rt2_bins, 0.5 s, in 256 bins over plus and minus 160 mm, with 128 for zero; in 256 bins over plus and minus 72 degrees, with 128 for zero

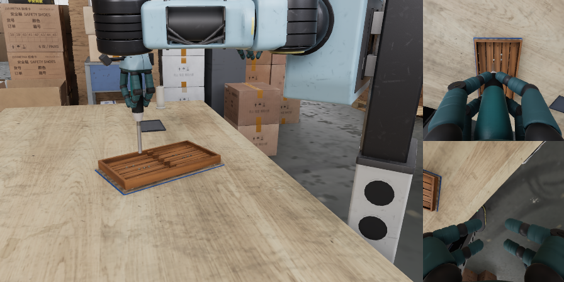R 395 -340 278, 0 0 -100, 1 -100 0, 30, tips 19 -23 109, 19 23 109, -19 23 109, -19 -23 109. L 481 171 210, 0 0 -100, 93 -36 0, 4, tips 19 11 130, 19 -10 131, -19 -8 130, -19 8 130. Base. Camera -132 851 411, 47 -82 -32, -86 -50 2

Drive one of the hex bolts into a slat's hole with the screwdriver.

0 128 128 128 128 128 128 186 128 128 128 128 128 128 128 128 128 128 128 128 128 129 122 128 128 128 255 128 128 128 128 128 128 128 128 128 128 128 128 128 128 128
